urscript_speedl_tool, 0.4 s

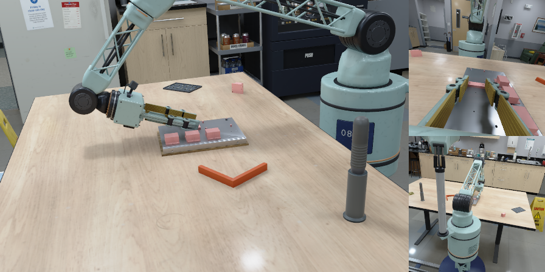R -80 501 1363, 93 34 17, 17 0 -98, 53. Base. Camera 550, -2 38 93, 100 6 0

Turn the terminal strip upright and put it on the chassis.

speedl(in_tool([0.000, -0.001, 0.001, 0.00, -0.01, 0.00]), a=5)
rq_move(156)
set_base([0.000, 0.000, 0.000])
